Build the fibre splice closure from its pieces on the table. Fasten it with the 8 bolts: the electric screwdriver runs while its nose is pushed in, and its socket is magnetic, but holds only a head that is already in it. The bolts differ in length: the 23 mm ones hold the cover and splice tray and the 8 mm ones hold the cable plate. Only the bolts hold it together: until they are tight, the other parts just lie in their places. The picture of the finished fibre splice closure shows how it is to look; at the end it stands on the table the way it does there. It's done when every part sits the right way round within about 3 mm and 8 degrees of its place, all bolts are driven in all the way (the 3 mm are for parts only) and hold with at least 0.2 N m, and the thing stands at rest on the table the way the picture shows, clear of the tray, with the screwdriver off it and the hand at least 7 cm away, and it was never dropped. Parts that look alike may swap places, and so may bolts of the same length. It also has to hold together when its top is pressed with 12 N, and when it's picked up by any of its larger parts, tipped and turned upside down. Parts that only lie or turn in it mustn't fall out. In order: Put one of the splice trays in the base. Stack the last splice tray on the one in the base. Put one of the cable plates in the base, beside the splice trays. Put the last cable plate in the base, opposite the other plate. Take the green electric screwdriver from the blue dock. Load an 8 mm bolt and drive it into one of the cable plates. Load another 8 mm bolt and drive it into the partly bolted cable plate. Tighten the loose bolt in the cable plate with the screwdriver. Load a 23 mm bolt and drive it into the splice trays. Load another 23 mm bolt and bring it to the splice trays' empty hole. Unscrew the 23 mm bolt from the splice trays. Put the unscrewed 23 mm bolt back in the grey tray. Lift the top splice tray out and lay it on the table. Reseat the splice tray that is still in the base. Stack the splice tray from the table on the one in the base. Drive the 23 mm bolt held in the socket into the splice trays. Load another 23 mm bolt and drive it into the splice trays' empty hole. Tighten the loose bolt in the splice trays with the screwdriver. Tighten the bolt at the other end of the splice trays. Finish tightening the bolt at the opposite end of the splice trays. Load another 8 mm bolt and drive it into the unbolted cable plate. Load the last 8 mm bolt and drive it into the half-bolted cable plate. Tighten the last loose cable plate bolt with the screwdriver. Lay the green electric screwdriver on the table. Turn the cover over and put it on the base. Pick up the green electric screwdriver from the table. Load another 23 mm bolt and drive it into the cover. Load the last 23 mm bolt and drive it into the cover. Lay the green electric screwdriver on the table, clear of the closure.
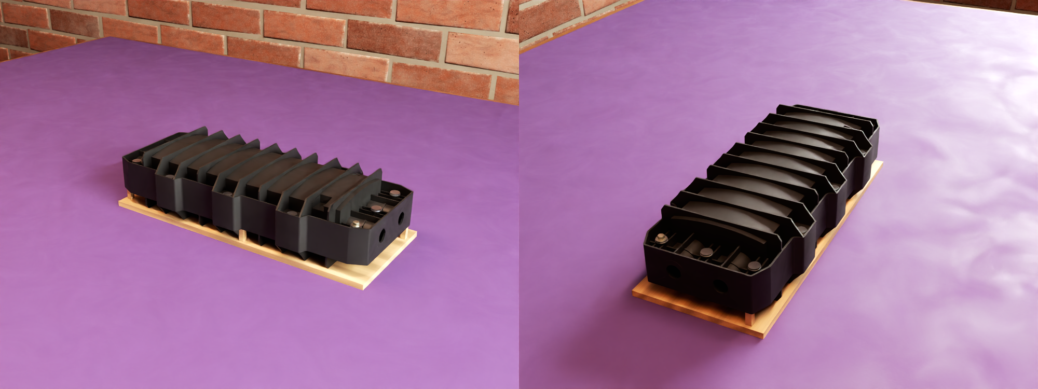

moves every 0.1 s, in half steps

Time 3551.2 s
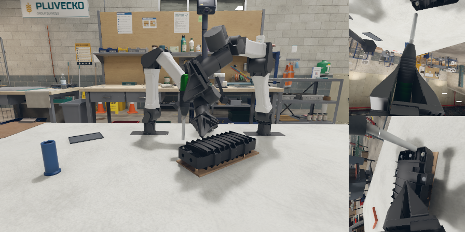C513 R530550414516561423431563536003 L509517404418555488515501401035

hold
hold
hold
hold
hold
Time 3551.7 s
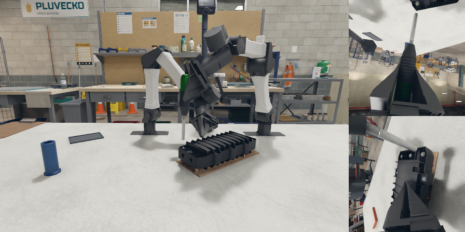C513 R530550414516561423431563536003 L509517404418555488515501401035

hold
hold
hold
hold
hold
